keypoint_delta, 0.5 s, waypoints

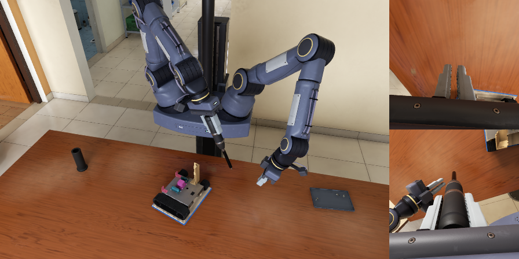R 60 599 750, 37 91 -17, -65 39 65, 32. L 240 822 710, -33 93 15, -42 -1 -91, 8. Base. Camera 915, -1 62 78, 100 1 0

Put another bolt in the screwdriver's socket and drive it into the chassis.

R431463463435533547468500498 L630519507534512480540512487
